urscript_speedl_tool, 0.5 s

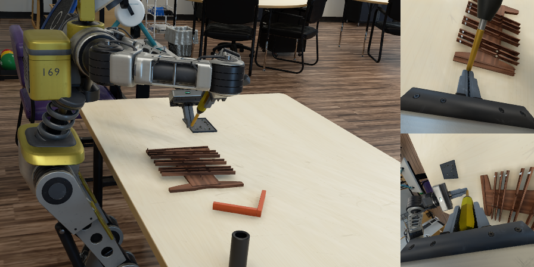R 57 521 1741, -24 77 60, 28 64 -71, 31. L 11 647 1852, 22 80 -55, -93 0 -37, 2. Base. Camera 1481, 2 34 94, 100 -7 0

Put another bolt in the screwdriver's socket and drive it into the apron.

speedl(in_tool([0.000, 0.000, 0.000, 0.00, 0.00, 0.00]), a=5) # right
rq_move(207) # right
speedl(in_tool([-0.015, 0.001, 0.004, 0.00, 0.00, 0.00]), a=5) # left
rq_move(255) # left
set_base([0.000, 0.000, 0.000])
